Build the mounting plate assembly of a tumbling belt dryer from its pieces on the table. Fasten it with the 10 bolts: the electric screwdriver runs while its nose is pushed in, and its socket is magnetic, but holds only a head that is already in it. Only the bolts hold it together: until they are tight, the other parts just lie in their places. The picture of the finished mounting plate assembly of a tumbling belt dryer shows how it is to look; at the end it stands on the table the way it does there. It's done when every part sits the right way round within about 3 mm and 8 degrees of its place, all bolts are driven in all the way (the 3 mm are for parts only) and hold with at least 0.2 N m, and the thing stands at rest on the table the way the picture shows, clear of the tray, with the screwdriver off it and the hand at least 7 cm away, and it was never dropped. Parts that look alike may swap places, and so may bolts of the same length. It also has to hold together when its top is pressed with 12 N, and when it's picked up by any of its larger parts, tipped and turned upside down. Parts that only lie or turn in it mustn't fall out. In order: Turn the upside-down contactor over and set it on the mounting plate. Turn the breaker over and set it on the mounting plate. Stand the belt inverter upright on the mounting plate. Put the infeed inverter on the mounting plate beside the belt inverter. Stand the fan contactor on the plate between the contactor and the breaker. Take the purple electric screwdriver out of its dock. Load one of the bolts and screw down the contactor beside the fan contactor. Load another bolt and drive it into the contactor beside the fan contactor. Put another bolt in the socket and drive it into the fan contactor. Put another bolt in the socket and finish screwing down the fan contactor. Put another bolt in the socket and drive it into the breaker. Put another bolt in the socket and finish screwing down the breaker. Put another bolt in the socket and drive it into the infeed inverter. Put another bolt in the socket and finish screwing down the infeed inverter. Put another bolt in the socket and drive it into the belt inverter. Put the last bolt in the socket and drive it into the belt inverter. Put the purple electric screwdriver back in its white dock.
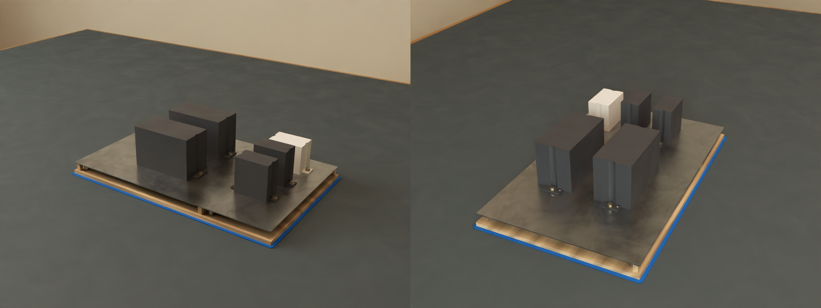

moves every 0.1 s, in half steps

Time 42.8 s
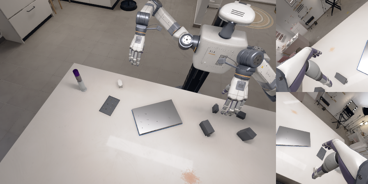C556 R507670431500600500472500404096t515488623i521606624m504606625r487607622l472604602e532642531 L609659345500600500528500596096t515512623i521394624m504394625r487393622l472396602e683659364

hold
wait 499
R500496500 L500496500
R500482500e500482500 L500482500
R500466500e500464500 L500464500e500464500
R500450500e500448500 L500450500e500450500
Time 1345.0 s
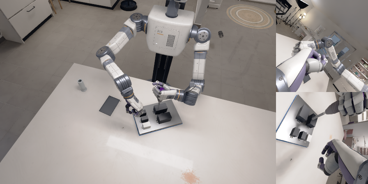C556 R498703347473588461596520480003t518533606i518560608m506543574r490540566l479539559e453675438 L526671382431499573572515568000t536435602i520464570m506465570r491471568l479472567e615724419

R478552500506540480500
R476558500506546478500
R474558500504548478500
R474558502504548478500e484532526 Lr498487482
R474558502506548478500 Lt498496498m499492486
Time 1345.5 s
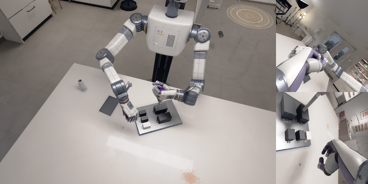C556 R492717348478594476583505445003t518533606i518560608m506543574r490540566l479539559e450684444 L526671382431499573572515568000t537434601i520464570m506465570r491471568l479472567e615724419

R476560502506548478500
R476560500506548478500
R476560500504548478500
R476560500504548478500
R476560502506546478500 Ll499487480
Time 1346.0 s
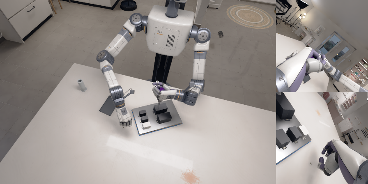C556 R486733348490599488553495415003t518533606i518560608m506543574r490540566l479539559e449693450 L526671382431499573572515568000t537434601i520464570m505465570r491471568l479472567e615724419

R476560502506544480500 Lt498497499m500492487r499487482
R478558502504538482500
R482548502502530486500
R488538502502520490500 Lt497496498
R494524502500512496500
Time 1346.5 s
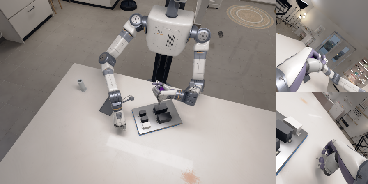C556 R481746349502600494524493403003t518533606i518560608m506543574r490540566l479539559e450700454 L526671382431499573572515568000t536435602i520464570m505465570r491471568l479472567e615724419

R498514502
R500506500500502500500 Lm501492486
hold
hold
hold
hold
hold
Ll498488480
hold
Lm500492487
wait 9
Lm499492486l499487480
hold
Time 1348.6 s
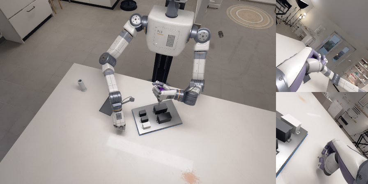C556 R481748349502600494522493403003t518533606i518560608m506543574r490540566l479539559e451701454 L526671382431499573572515568000t536435602i520464570m505465570r491471568l479472567e615724419

R500508500 Lt498496497
R500516500
R500522500
R498524500
R498522502 Lm500492486
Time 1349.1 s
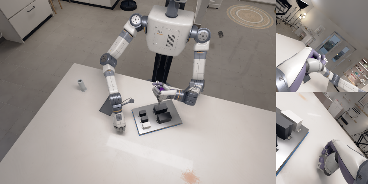C556 R481753349502600494522494403003t518533606i518560608m506543574r490540566l479539559e452702454 L526671382431499573572515568000t536434601i520464570m505465570r491471568l479472567e615724419

R500516502
R500508500
R500502500 Ll498488480
Lt498497499
hold
Lm501492487
hold
Ll499487480
R500502500
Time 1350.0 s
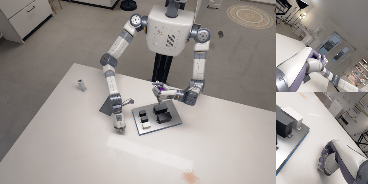C556 R481754349502600494522493403003t518533606i518560608m506543574r490540566l479539559e452703454 L526671382431499573572515568000t536435602i520464570m506465570r491471568l479472567e615724419

hold
R502504500
hold
R500502500 Ll498488480
R498502500 Lm500492486
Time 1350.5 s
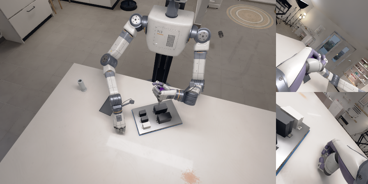C556 R481755349502600494522493403003t518533606i518560608m506543574r490540566l479539559e453703454 L526671382431499573572515568000t536435602i520464570m506465570r491471568l479472567e615724419

hold
R500502502
Lr498487482
R500504500
R500500500
Rt500499501
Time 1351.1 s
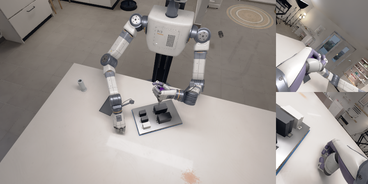C556 R481755349502600494522493403003t518534606i518560608m506543574r490540566l479539559e453703454 L526671382431499573572515568000t536435602i520464570m506465570r491471568l479472567e615724419

hold
Lm499492487
hold
Lr499487482l499487480
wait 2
R500500502
R500498504 Lm500492486
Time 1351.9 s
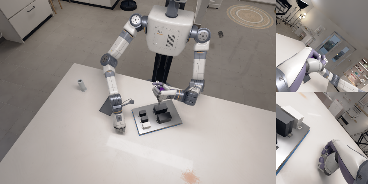C556 R481755349502600494522493403003t518534606i518560608m506543574r490540566l479539559e453703454 L526671382431499573572515568000t536435602i520464570m505465570r491471568l479472567e615724419

R498498508t500499501
R498500510
R496500512
R496500514t500500499
R498500516 Lm501492487
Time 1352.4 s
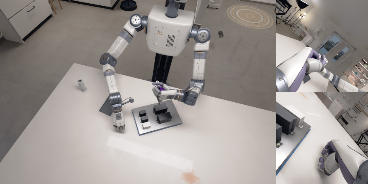C556 R480755352502600494522493403004t518533606i518560608m506543574r490540566l479539559e451704457 L526671382431499573572515568000t536435602i520464570m505465570r491471568l479472567e615724419

R498496514
R498488508 Ll498488480
R498480504
R500474502
R500470502
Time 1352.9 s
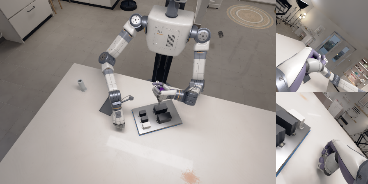C556 R480751353502600494522493403004t518533606i518560608m506543574r490540566l479539559e449703459 L526671382431499573572515568000t536435602i520464570m506465570r491471568l479472567e615724419

R500474502
R500480502
R500490500 Lm500492486
R498496500
Lt498497498
hold
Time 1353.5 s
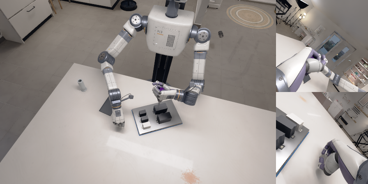C556 R479748353502600494522493403004t518533606i518560608m506543574r490540566l479539559e448702458 L526671382431499573572515568000t536435602i520464570m506465570r491471568l479472567e615724419

hold
Ll499487480
hold
hold
Lm499492487
hold
hold
hold
hold
hold
Lm500492486l498488480
hold
hold
hold
hold
hold
Li502493486
Lm501492487l499487480
Lt498496498
hold
hold
hold
hold
Li501493486
Lm500492486l498487480
hold
hold
hold
hold
hold
hold
Lm499492487
hold
hold
hold
hold
hold
hold
Lm500492486
hold
hold
hold
hold
hold
Lm501492487
hold
hold
hold
hold
hold
hold
Lm500492486
Lr498487483
hold
hold
hold
hold
hold
hold
Lm499492487r499487482
hold
hold
hold
hold
hold
Lm500492486
hold
hold
hold
hold
hold
hold
Lm501492486
hold
hold
hold
hold
Ll498488480
hold
Lm500492487
hold
hold
hold
hold
Ll498487480
hold
hold
Lm499492486
hold
hold
Ll499487480
hold
hold
hold
Lm500492487
hold
hold
hold
hold
Ll498487480
hold
Lm501492486
hold
hold
hold
hold
hold
hold
Lm500492487
hold
hold
Lt498495498
Lr499487481
hold
hold
Lm499492486
hold
hold
hold
hold
hold
Lt498496497
hold
Lm500492487r498487482
Lt498496497
hold
hold
hold
hold
Lm501492486
hold
Lt498497499
hold
hold
Lr499487482
hold
Li502493487m500492487
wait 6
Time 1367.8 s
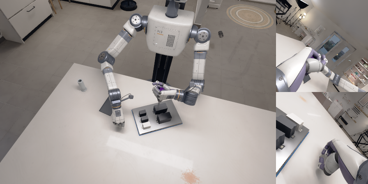C556 R479748353502600494522493403004t518533606i518560608m506543574r490540566l479539559e448702458 L526671382431499573572515568000t536435602i520464570m506465570r491471568l479472567e615724419

R500498500500506500500
R500498498502514502500 Lm499492486
R502498498502524502500
R500498498502534502500
R500498496502544504500
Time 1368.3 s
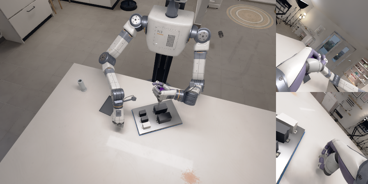C556 R479748353500600495502495400004t518533606i518560608m506543574r490540566l479539559e449703458 L526671382431499573572515568000t536435602i520464570m505465570r491471568l479472567e615724419

R498498496504550504500
R498496494504552504500
R498496494504552504500
R500496494504552506500 Li501493486
R498496496504552506500e538498466 Lm500492486
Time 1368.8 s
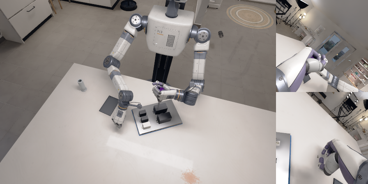C556 R479747352495600500458498409004t518533606i518560608m506543574r490540566l479539559e458706452 L526671382431499573572515568000t536435602i520464570m505465570r491471568l479472567e615724419

R498498496504554506500
R496500496504552506500
R498500496504548504500
R496502496504544504500
R498508496504534504500
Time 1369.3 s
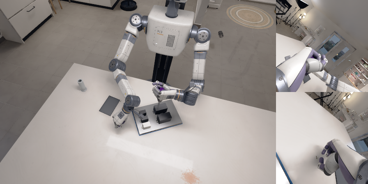C556 R478747351493600506424499435004t518533606i518560608m506543574r490540566l479539559e469705443 L526671382431499573572515568000t536435602i520464570m505465570r491471568l479472567e615724419

R500510498502524504500
R500510500500514502500
R498508500500506500500 Lm501492487
hold
hold
Lt497496498
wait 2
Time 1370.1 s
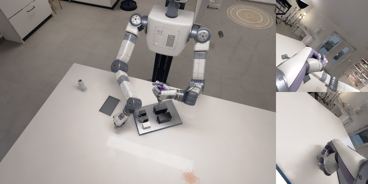C556 R477749351493599507419498441004t518533606i518560608m506543574r490540566l479539559e473704441 L526671382431499573572515568000t536435602i520464570m505465570r491471568l479472567e615724419

hold
Lm500492487
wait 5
Lm499492486
hold
Lt498497498
hold
hold
Rt500498501i500503500
R502508500
R502516500t500498500 Lm500492487
R502524502
R500526502500502500500
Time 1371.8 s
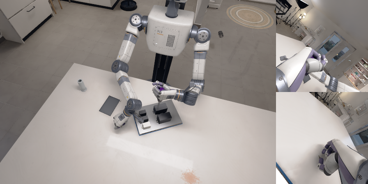C556 R478753351493599507419498441008t518531606i518563608m506543574r490540566l479539559e474705441 L526671382431499573572515568000t536435602i520464570m505465570r491471568l479472567e615724419

R502524500
R502518500
R500514500
R500512500
Lm501492486
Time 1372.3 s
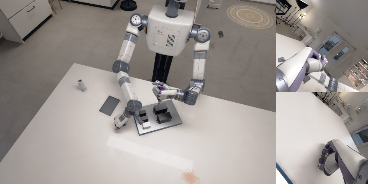C556 R478756351492599507418498442007t517531606i518563607m506543574r490540566l479539559e475706441 L526671382431499573572515568000t536435602i520464570m505465570r491471568l479472567e615724419

hold
Ri499501501 Lt498496498
Rt500500501 Li502493487
hold
Ri499501502
Rt500499501
Lm500492487
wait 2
Rt501500501i500500501
Rt500503499i500498499m500500499r500500499l500500499 Lr498487482
Rt501506498i501495498m500500497r500500497l501500497 Lt499496498i501493487m499492486
Ri501494498
Rt501505499m500500497r500500497l501501497
Rm500500497r500500497l500500497
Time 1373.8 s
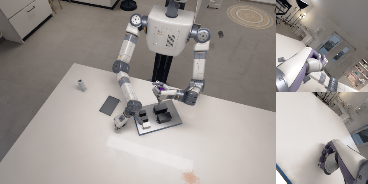C556 R477756350492599507418498442000t518536604i519559605m507543571r490540563l479539556e475706441 L526671382431499573572515568000t537435602i520464570m505465570r491471568l479472567e615724419

R502506504t500502500m500500497r500500497l500500498
Ri500497500m500500497r500500497l500500498
Rt500502499i500497500m500500497r500500497l500501498 Lr499487482
Ri500497500m500500497l500501498 Lm500492487
Rt500502499i500497500m500500497r500501498l500501498
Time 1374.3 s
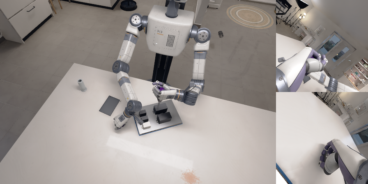C556 R477756351492599507418498442000t518539603i519557605m507543566r490540558l479540553e475706441 L526671382431499573572515568000t537435602i520464570m505465570r491471568l479472567e615724419

Rt500502500i500497500
Rm500501498l500501499 Lt498496497
Ri500497500r499501499
Rt500502500m500501499l500501499
Ri500497500r500501499
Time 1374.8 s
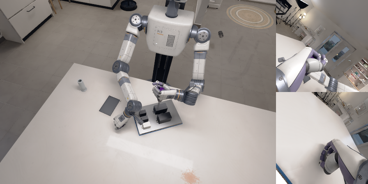C556 R477756351492599507418498442000t518541604i519555605m507544563r490542557l478541551e475706441 L526671382431499573572515568000t536434601i520464570m505465570r491471568l479472567e615724419

Rr500501499 Lm501492486
Rt500502499i500496499
Lt497497499
Rr500501500
hold
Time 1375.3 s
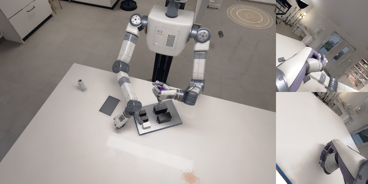C556 R477756351492599507418498442000t518541604i519555606m507545563r490543556l478542550e475706441 L526671382431499573572515568000t536435601i520464570m506465570r491471568l479472567e615724419

hold
R502506502
R504504504 Lm500492487
Rt500503499
R502502502
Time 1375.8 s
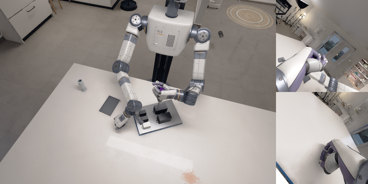C556 R478756351493599507418498442000t518541604i519555606m507545563r490543556l478542550e475706441 L526671382431499573572515568000t536435602i520464570m506465570r491471568l479472567e615724419

R500498502 Li501493486
R500496502i501496499
R500494500
R500494500i501495498 Lm499492486
R500494500t501504498
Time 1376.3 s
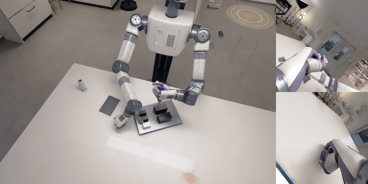C556 R478755351493599507419498442000t518541605i519554607m507545563r490543556l478542550e475706441 L526671382431499573572515568000t536435602i520464570m505465570r491471568l479472567e615724419

hold
hold
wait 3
R500498500 Lm500492487
R500492500t500503499i500497498e492494498
R500484502t500502499
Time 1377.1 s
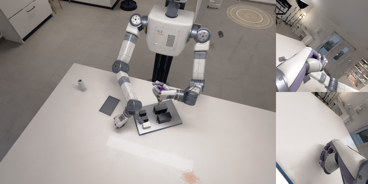C556 R478754351493599507419498442000t518541605i519554607m507545563r490543556l478542550e474705441 L526671382431499573572515568000t536435602i520464570m505465570r491471568l479472567e615724419

R498478502i500498499m500500501l500500501 Lt498497499
R500480500t500502500r500500501
R500486500t500501500m500500502r500499501l501499502 Li502493486
Rr500499502
Rm500500502 Lm501492486
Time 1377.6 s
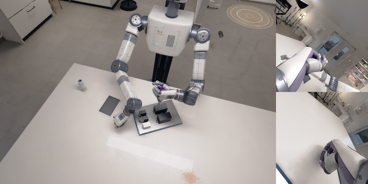C556 R478750351493599507419498442000t518541605i519554607m507544565r490542558l479541552e473704441 L526671382431499573572515568000t536435602i520464570m505465570r491471568l479472567e615724419

Rl500500501 Lt498496498
hold
Rm500500501r500500501
Lt498496497
hold
Rl500500501 Lm500492487
hold
Rm500500501
hold
hold
R500500500
Lm499492486
hold
hold
hold
Li501493487
hold
hold
Ll498488480
Lm500492487
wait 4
Lt499497499l498487480
R502498500500498502500 L498496500
R502494502 L496492500
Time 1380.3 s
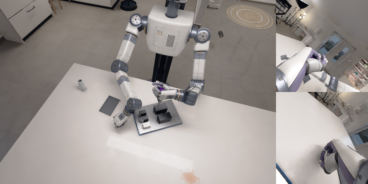C556 R478750351492599507419498442000t518541605i519554607m507544567r490542559l478541554e473704441 L526671382431499573572515568000t537435602i520464570m505465570r491471568l479472567e615724419

R502488504498496504500 L492486498m501492486
R504484506498492506500 L488480498t498496498
R508482508498486510500 L484474496
R508480510496482514500 L482468494l499487480
R510480512496478516500 L480468494
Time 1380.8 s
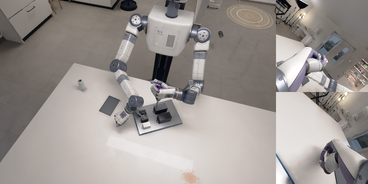C556 R479746352485599504425491435000t518541605i519554607m507544567r490542559l478541554e470705443 L523666381431499573572515568000t537435602i520464570m506465570r491471568l479472567e612721415

R512480514496476518500 L478468496
R512482516494474522500 L478468496m500492487
R514484516494472522500 L480466494e490476478
R514484516494470522500 L482466494t498496497e504470472
R514484516494470522500 L482468492l498487480e506470472
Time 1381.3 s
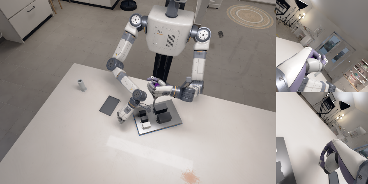C556 R481741356467594494445475420000t518541605i519554607m507544567r490542559l478541554e463706448 L517658379431499573572515568000t537435602i520464570m506465570r491471568l479472567e609716410

R514486518496472522500 L480468492
R512486516496472522500 L480468494m499492486
R512484516494472522500 L480468494
R512484516494472520500e466488518 L480468494
R512484518494470520500 L480468494e492474480
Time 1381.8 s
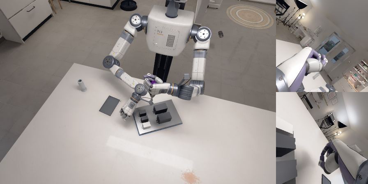C556 R484737359453586479473463411000t518541605i519554607m507544567r490542559l478541554e456705453 L512650377431499573572515568000t536434601i520464570m505465570r491471568l479472567e605710404

R510484520494470522500 L478472494t497496498e504468476
R512486520496472522500 L476480494
R512486518496472522500 L472486490e496474482
R512486518494470522500 L466492490t498497499e496472482
R510486518494470522500 L464496490m500492487
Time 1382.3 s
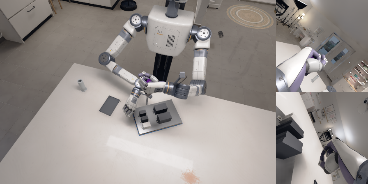C556 R487733363445574462504457410000t518541605i519554607m507544567r490542559l478541554e448702458 L505645375431499573572515568000t536435602i520464570m505465570r491471568l479472567e604702399

R510486518494472520500 L464498492e490478488
R510486516494472522500 L464500492e492474486
R510486516494472522500 L470500490
R510486516494470522500 L476502490e490486494
R510486518496470520500 L484504494
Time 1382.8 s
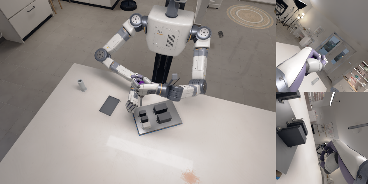C556 R489729367444561444535456417000t518541605i519554607m507544567r490542559l478541554e441698463 L497646372431499573572515568000t536435602i520464570m505465570r491471568l479472567e601698397

R508486518496470522500 L490508498t498496498
R508484518494472522500 L496510500
R510484518494472522500 L500512500
R510486518494472520500 L502512500m501492486
R508486516494470520500t500501500e474470522 L502512500
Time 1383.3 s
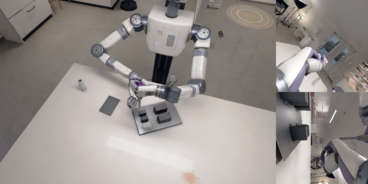C556 R492725370450547427562461432000t518541605i519554607m507544567r490542559l478541554e434692469 L496649372431499573572515568000t536435602i520464570m506465570r491471568l479472567e600699398

R506484516494470522500 L500512500t498496497
R506482516494472522500 L500512502
R508484516494472522500 L500512502
R508486516494470522500 L500512502
R508486516496470522500 L500512500i502493486m500492487
